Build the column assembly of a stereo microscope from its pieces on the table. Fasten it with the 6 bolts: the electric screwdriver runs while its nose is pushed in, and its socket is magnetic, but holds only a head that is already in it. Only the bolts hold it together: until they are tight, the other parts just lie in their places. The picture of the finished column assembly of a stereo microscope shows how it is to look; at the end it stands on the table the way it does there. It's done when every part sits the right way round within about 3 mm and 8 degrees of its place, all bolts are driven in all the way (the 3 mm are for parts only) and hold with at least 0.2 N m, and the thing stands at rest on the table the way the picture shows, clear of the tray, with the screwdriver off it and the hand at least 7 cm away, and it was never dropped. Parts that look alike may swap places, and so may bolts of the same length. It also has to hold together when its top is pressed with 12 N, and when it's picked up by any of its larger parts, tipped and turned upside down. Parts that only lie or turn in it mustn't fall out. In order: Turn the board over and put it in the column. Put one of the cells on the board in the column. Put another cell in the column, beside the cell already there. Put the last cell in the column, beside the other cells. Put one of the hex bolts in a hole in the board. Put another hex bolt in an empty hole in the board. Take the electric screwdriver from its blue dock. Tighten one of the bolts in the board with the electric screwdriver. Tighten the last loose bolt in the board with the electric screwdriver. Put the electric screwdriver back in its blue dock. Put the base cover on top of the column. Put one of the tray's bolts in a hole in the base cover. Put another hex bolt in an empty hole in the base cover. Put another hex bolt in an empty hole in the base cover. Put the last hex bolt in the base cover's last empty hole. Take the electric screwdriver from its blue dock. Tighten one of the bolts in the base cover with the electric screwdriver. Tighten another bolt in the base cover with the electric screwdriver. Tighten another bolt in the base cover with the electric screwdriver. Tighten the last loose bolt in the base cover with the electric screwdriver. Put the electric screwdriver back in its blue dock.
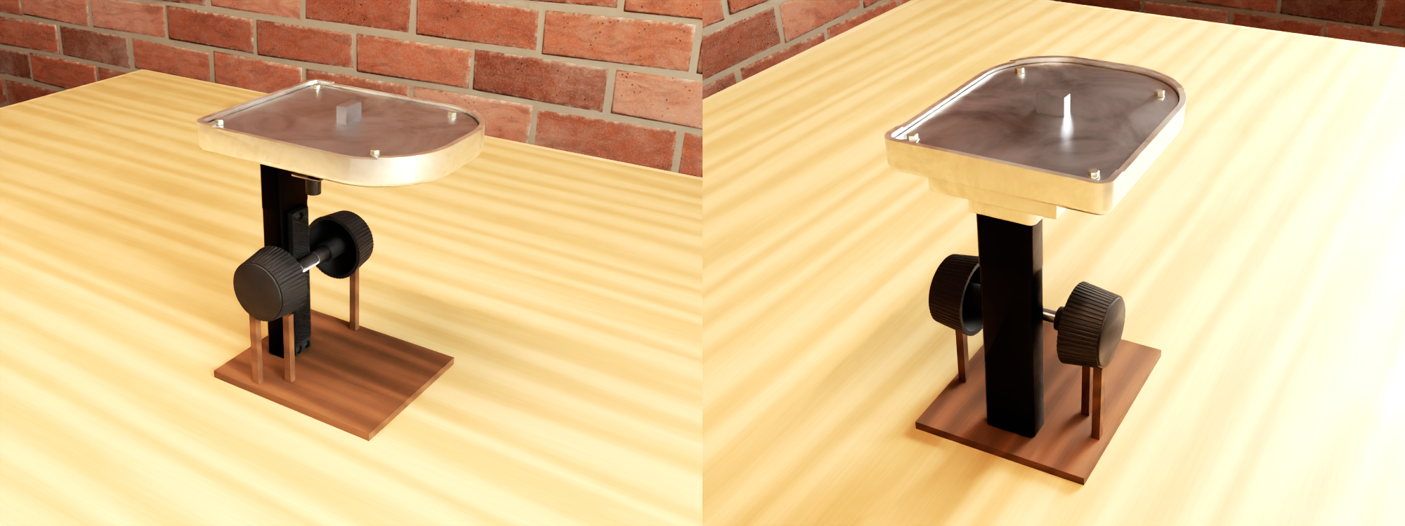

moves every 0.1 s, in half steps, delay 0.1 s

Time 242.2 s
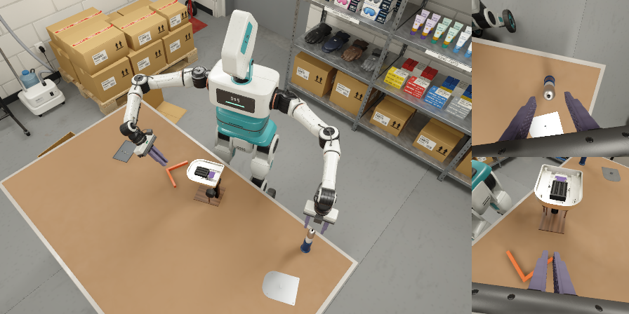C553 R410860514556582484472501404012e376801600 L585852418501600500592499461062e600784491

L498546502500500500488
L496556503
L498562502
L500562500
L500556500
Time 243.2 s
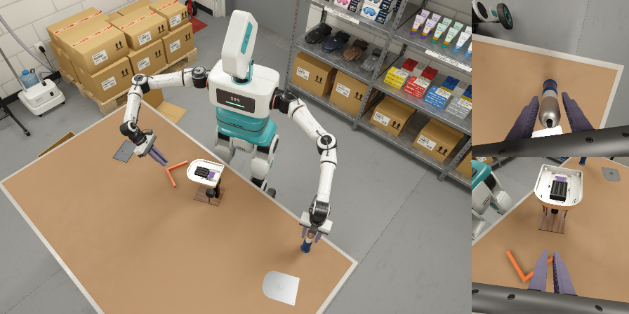C553 R410860514556582484472501404012e376801600 L585876418501600500592499461050e600794490

L500502500
hold
hold
L500500500500500500460
L500500500500500500460
L500500500500500500460
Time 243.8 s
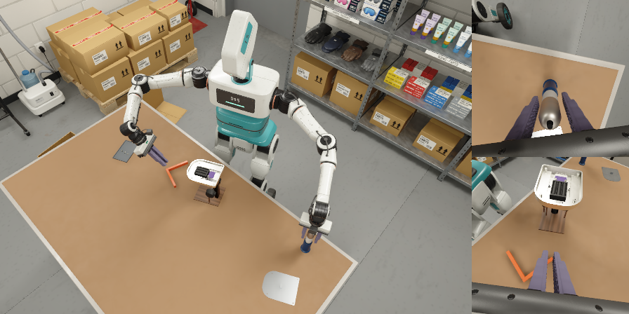C553 R410860514556582484472501404012e376801600 L585877418501600500592499461046e600794490

L500500500500500500465
hold
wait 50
L500496500
L500492498e498490498
L500484498
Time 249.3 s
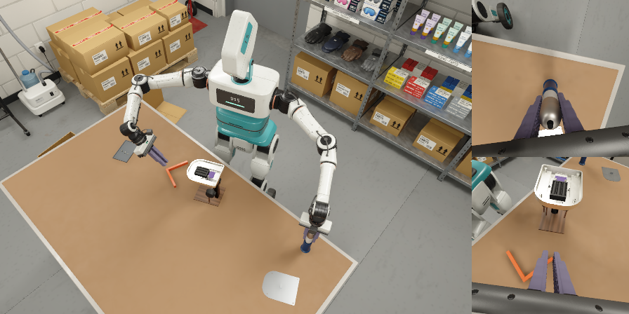C553 R410860513556582484472501404012e376801600 L585877418501600500592499461033e600794490

L498474500
L500460502
L502444500
L502434500
L498428500
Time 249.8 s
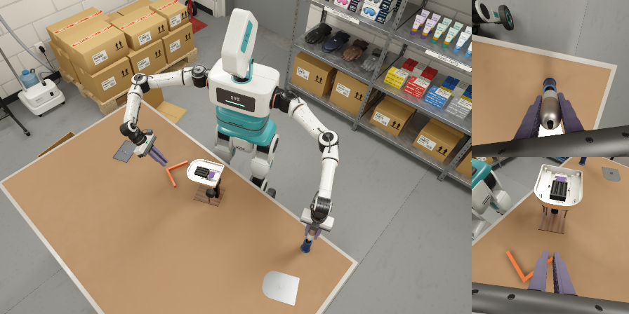C553 R410860513556582485472501404012e376799600 L585867418501600500592499461033e601790491

L496428503
L493428505500502500500
L482434513500506500500
L469440523500512500500
L453450534500520500500
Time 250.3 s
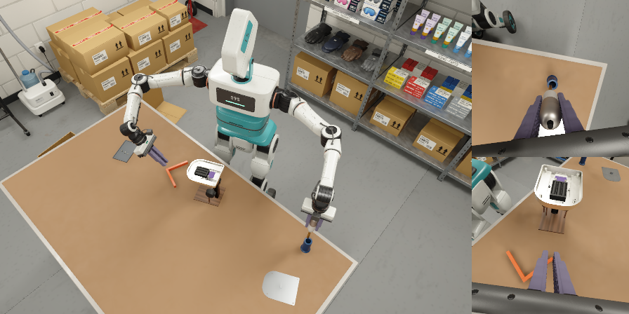C553 R410860513556582484472501404012e376799600 L581846421501600500590499456033e603782493

L436458543502526500500e510476513
L425464552502528500500
L420466557502530500500
L418470560502532502500
L416472558500532502500
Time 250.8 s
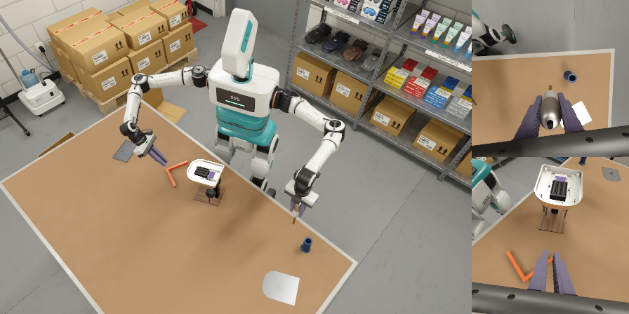C553 R410860514556582484472501404012e376799600 L564838433502600500577498436033e605777495

L414474556500532502500e486482498
L414472558502534502500
L418472556502532500500
L419472553500532500500
L418472556500532502500
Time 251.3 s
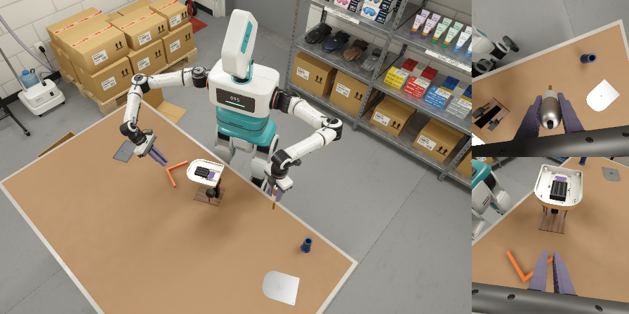C553 R410860514556582484472501404012e376800600 L541831449502600499554499416033e601773494

L418470556502532502500e460474488
L418470558502532500500
L418470558500532500500
L420470557500532500500
L422470557500532502500
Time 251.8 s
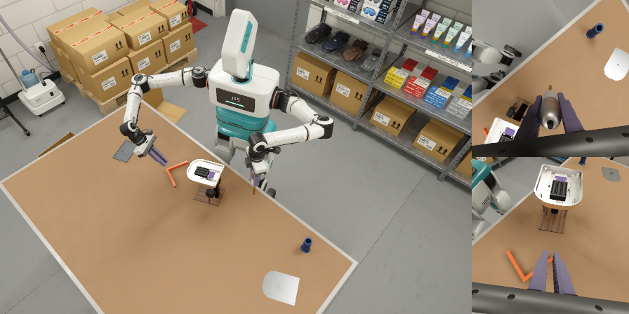C553 R410860514556582485472501404012e376800600 L516822466501600499522499403033e586766490

L422472555500532502500e441474495
L419474553500532500500
L417480554500532500500
L418486556500532502500
L420494557502532502500
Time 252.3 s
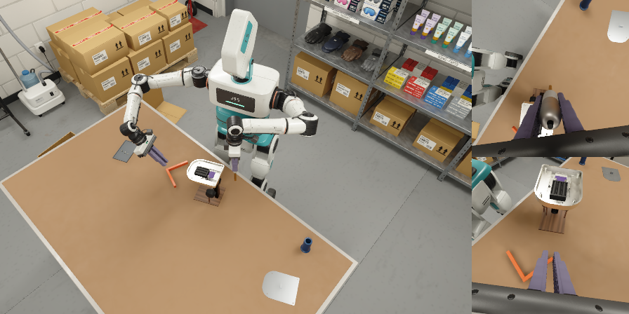C553 R410860514556582485472501404012e376800600 L494816481501600499492499400033e568760489

L422502557500530500500
L424514557500530500500e428494507
L425520552500528502500
L438522542500524502500
L452522532500518502500
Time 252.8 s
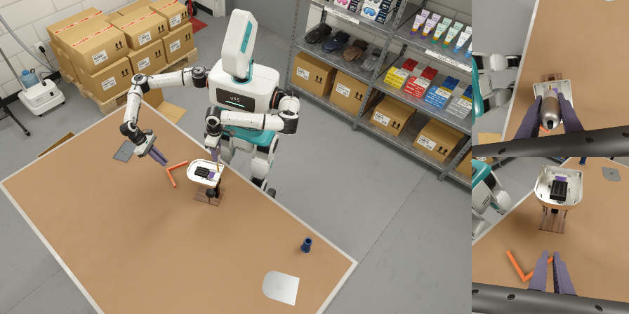C553 R410860514556582484472501404012e376800600 L474820496501600499465499406033e549760491

L471518519500510502500
L487512508500504500500
L496506503
hold
hold
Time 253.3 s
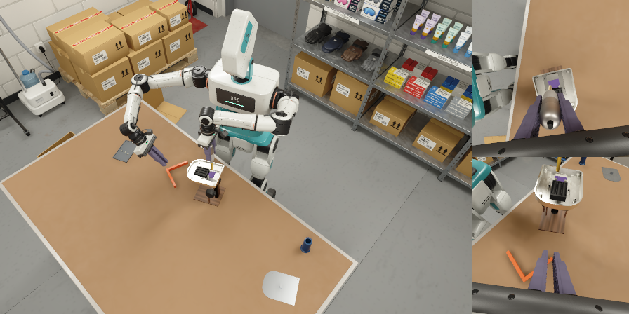C553 R410860514556582484472501404012e376800600 L470824498500600499461499408033e545762491

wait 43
L496500501
L494504503
L491508506
L489512506
L490510504
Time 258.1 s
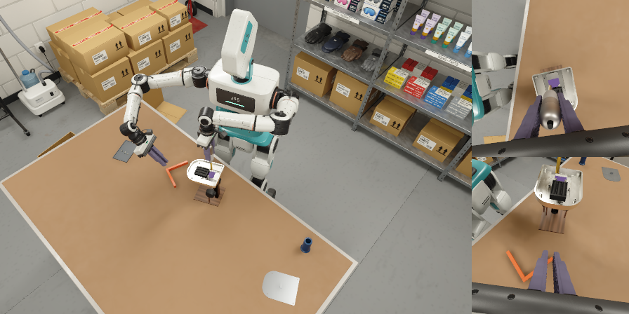C553 R410860514556582484472501404012e376800600 L469825499501600499461499408033e543762491

L496508501
L498504500
L500502502
hold
hold
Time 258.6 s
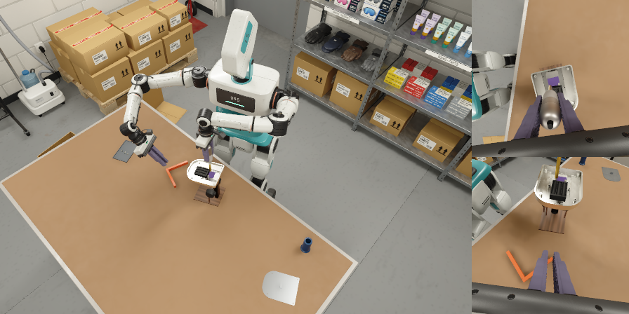C553 R410860514556582484472501404012e376800600 L468827499501600499461499408033e542763491

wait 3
L500500500
L500504500
L500508500
L500508502
L500512502
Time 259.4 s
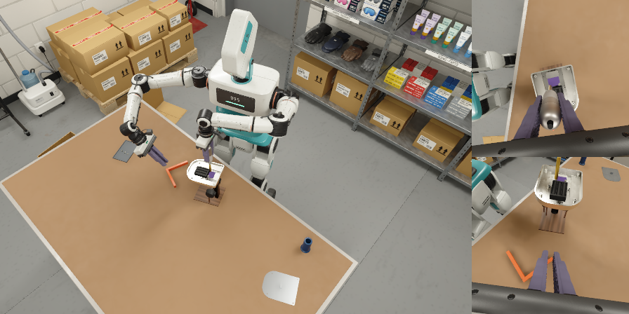C553 R410860514556582484472501404012e376800600 L468828499500600499461499408033e542763491

L500510500
hold
L500508500
L502510500
hold
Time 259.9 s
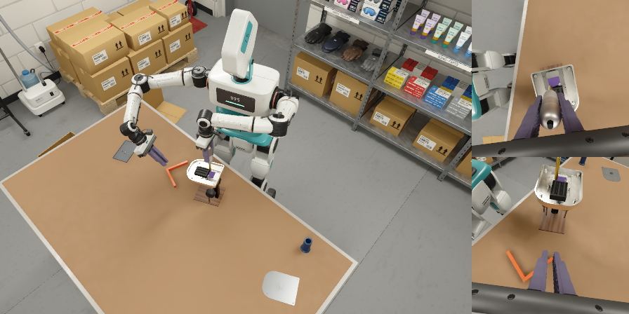C553 R410860514556582484472501404012e376800600 L468829499500600499461499408033e542764491

hold
L500508500
hold
L500510500
hold
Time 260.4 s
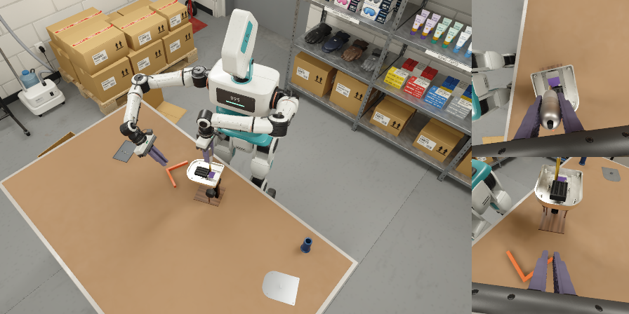C553 R410860514556582484472501404012e376800600 L468829499500600499461499408033e542764491

hold
L500508500
L500510500
hold
hold
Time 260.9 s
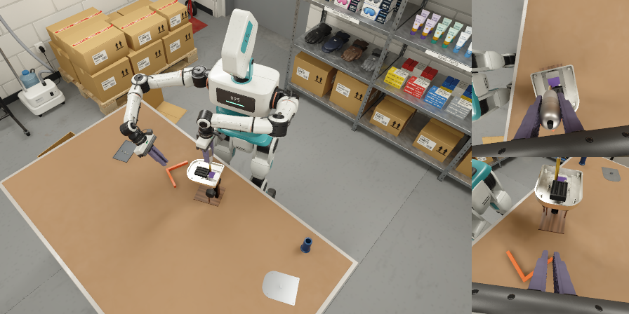C553 R410860514556582484472501404012e376800600 L468830499500600499461499408033e542764491

L500510500
hold
hold
hold
hold
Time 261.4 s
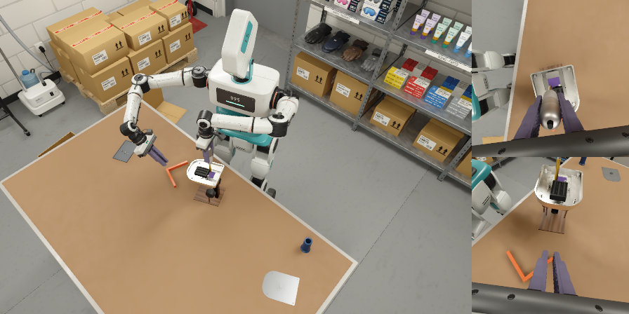C553 R410860514556582484472501404012e376800600 L468830499501600499461499408033e542764491

hold
hold
L500510500
hold
hold
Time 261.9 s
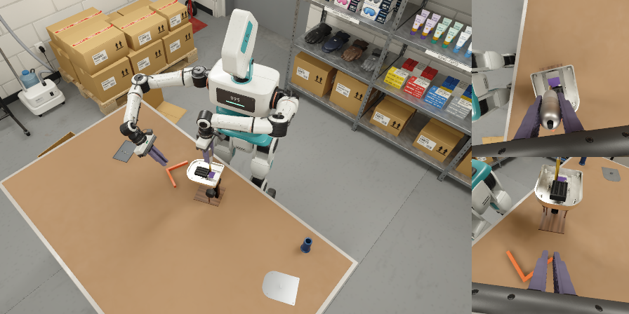C553 R410860514556582484472501404012e376800600 L468830499501600499461499408033e542764491

hold
hold
L500510500
hold
hold
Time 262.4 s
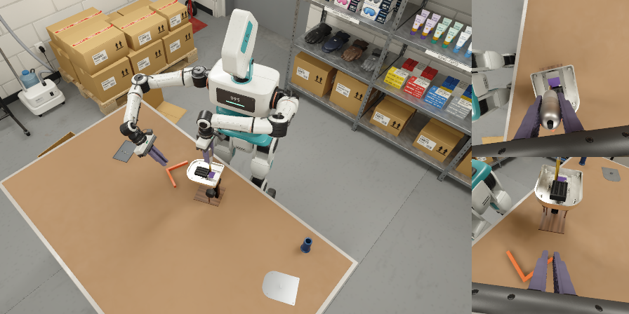C553 R410860514556582484472501404012e376800600 L468830499500600499462499408033e542764491

hold
L500510500
hold
hold
hold
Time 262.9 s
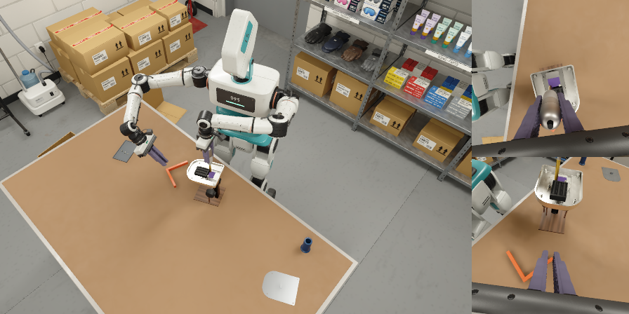C553 R410860514556582484472501404012e376800600 L468830499500600499461499408033e542765491

Le494570477
hold
hold
L500504500
L500496502
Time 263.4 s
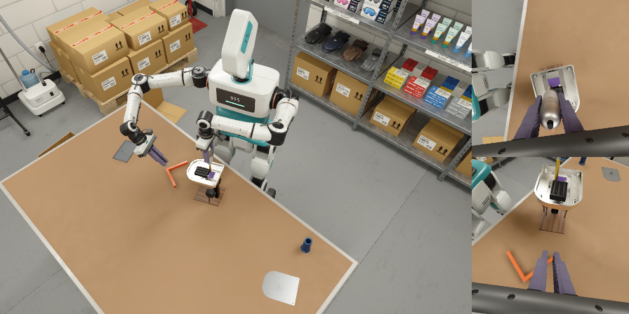C553 R410860514556582484472501404012e376800600 L468830499500600499461499408033e541773488

L500486500
L500478498
L499464492
L498464486
L497472478
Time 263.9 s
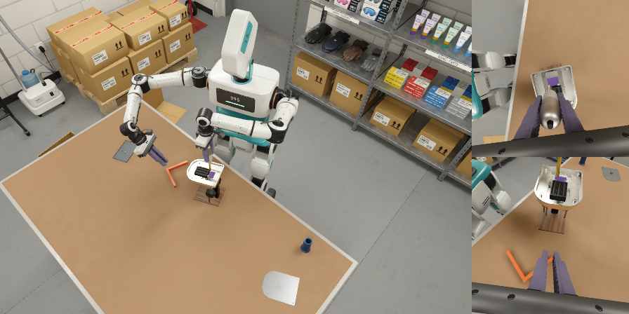C553 R410860514556582484472501404012e376800600 L467825498500600499461500408033e541771489

L500484474
L500496472
L500502474
L502506486
L501506496
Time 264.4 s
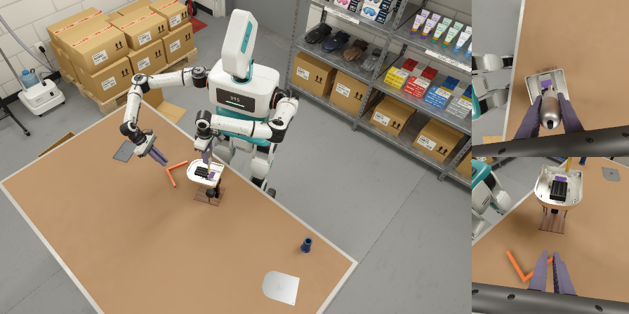C553 R410860513556582484472501404012e376800600 L467823491501600499461500408033e541770489

L500502500
hold
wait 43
L498500500
L496504501
L492508503
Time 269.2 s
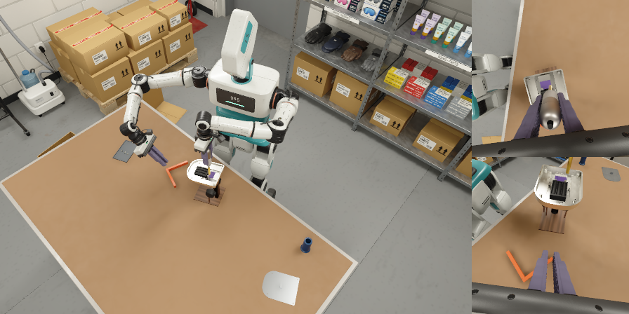C553 R410860514556582484472501404012e376800600 L467824491501600499461499408033e540771489

L490510504
L490510504
L494510503
L496506503
L500504500
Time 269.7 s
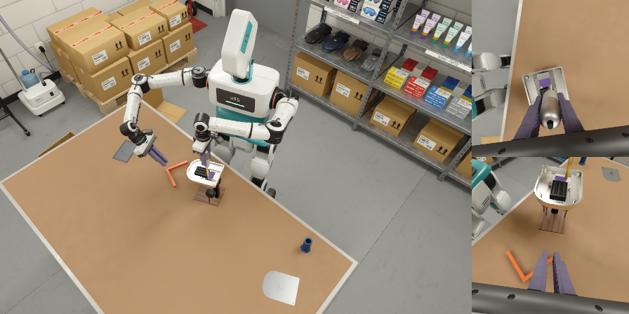C553 R410860514556582484472501404012e376800600 L465827492501600499461499408033e539772489

hold
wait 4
L500498502
L500502502
L500508502
L500512500
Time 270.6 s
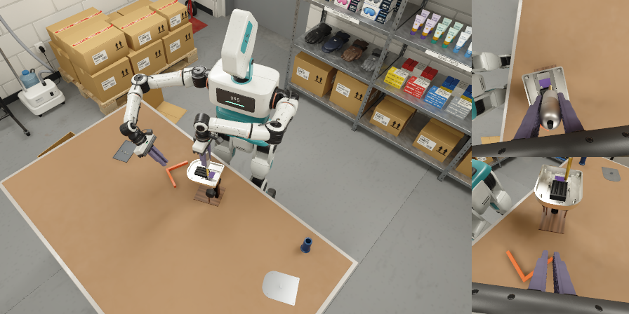C553 R410860514556582484472501404012e376800600 L465827492500600499461499408033e539772489

L500510500
L500512500
hold
hold
L500508500
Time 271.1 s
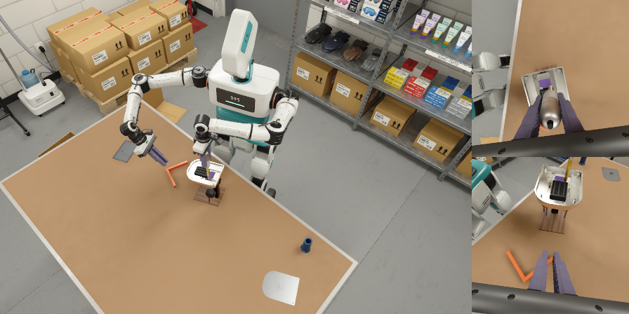C553 R410860514556582484472501404012e376800600 L465829492500600499461499408033e539773489

hold
L498508500
L500508500
L500508500
L500508500
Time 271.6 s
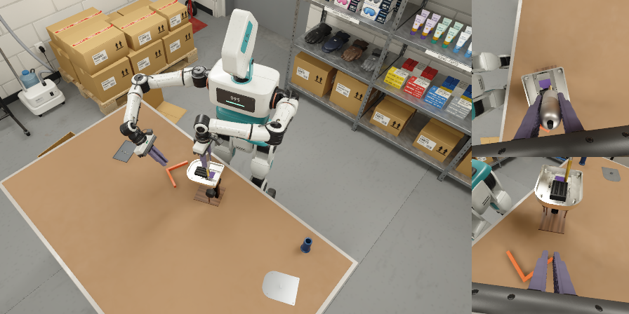C553 R410860514556582484472501404012e376800600 L465829492501600499461499408033e539773489

hold
L500510500
hold
hold
hold
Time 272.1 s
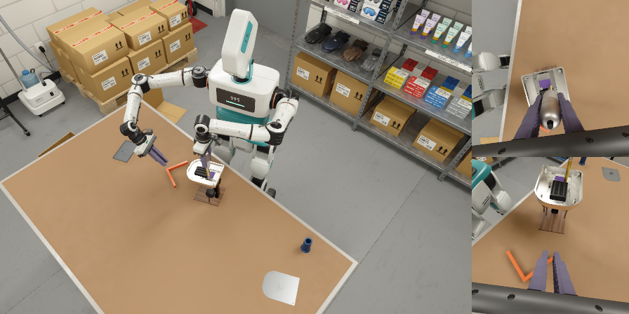C553 R410860514556582484472501404012e376800600 L465830492500600499461499408033e539773488

hold
hold
hold
hold
hold
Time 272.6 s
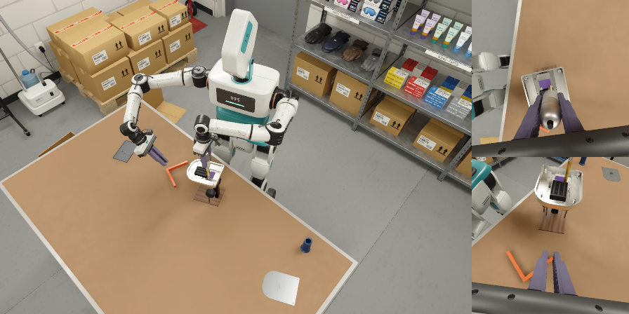C553 R410860514556582484472501404012e376800600 L465830492500600499461499408033e539773488

hold
Le499524494
L500508500
hold
L500508500
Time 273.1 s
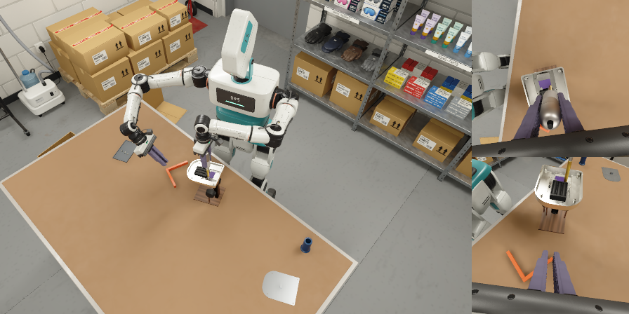C553 R410860514556582484472501404012e376800600 L465830492500600499461499408033e539776488

hold
L500510500
hold
hold
hold
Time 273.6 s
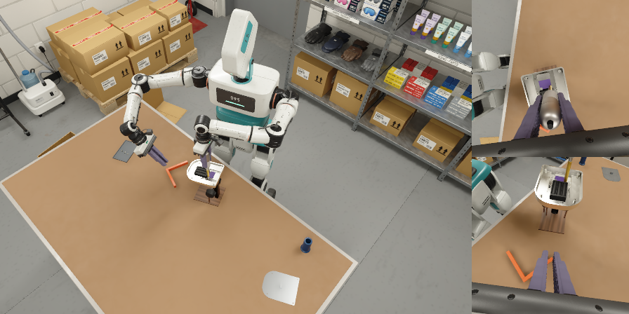C553 R410860514556582484472501404012e376800600 L465830492500600499461499408033e539776488

hold
L500510500
hold
L498510500500502500500
hold
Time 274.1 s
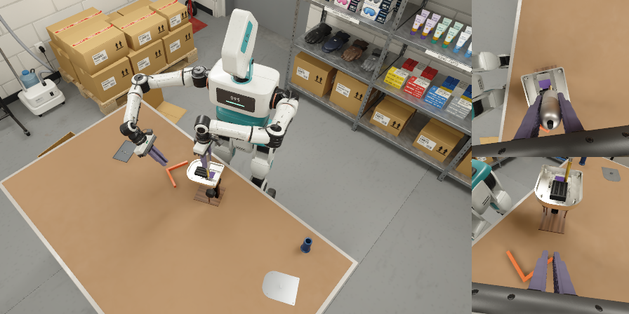C553 R410860514556582484472501404012e376800600 L465830492500600499461499408033e539776488

L500508500
hold
hold
L498510500
hold
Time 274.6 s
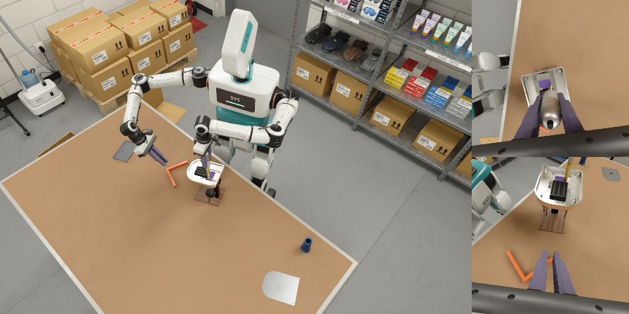C553 R410860514556582484472501404012e376800600 L465830492500600499461499408033e539776488

hold
L500506500
L500502500
L500494500
L500480500
L506468497
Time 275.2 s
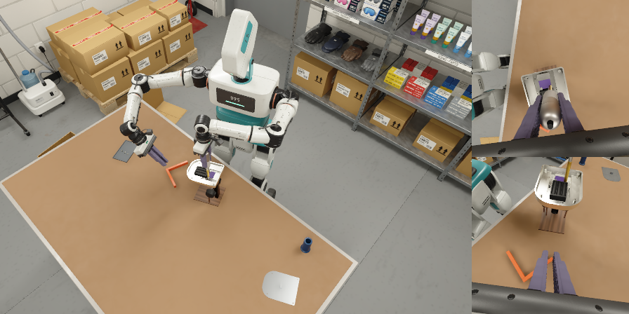C553 R410860514556582484472501404012e376800600 L465829492500600499461499408033e539776488

L515454494500496500500e513470504
L528456485500490500500e527466502
L544464473500484500500
L559472462500480500500
L574476454500476500500e572482493
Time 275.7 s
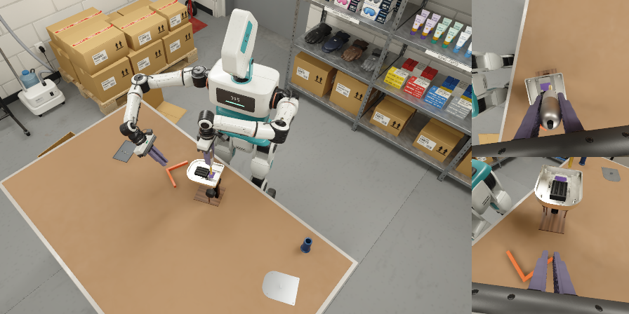C553 R410860514556582484472501404012e376800600 L473819488500600499469499405033e548769487

L584482452500474500500e581474497
L585490450500472500500
L585500450500472498500
L585512450500472498500
L583518450500472498500
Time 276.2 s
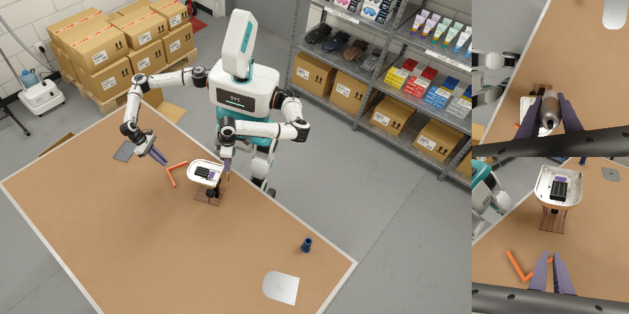C553 R410860514556582484472501404012e376800600 L493817475500600499491499400033e566767486

L581520449502474500500e566514506
L579522449500474500500
L579522451500472500500
L582522453500472498500
L582522453500472498500
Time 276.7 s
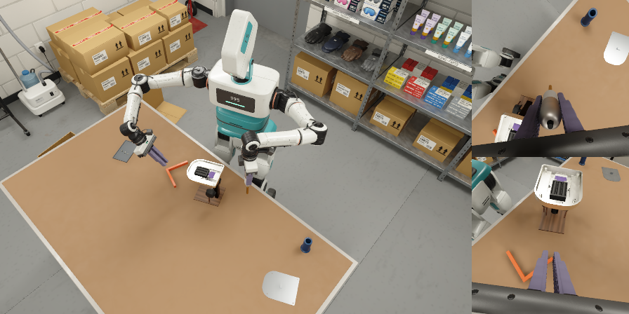C553 R410860514556582484472501404012e376800600 L515823461500600499518499402033e584772487

L582522453500472500500
L584522452500472500500
L585522450498472498500
L586518452498474498500e539510516
L584516452500474500500
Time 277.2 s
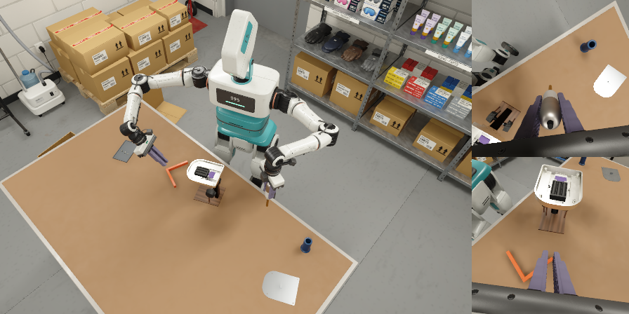C553 R410860513556582484472501404012e376800600 L541830447501600499545499411033e600778492

L586520452500472500500
L586526452500472498500
L583526450500472498500
L583524450498472500500
L583524450498472500500
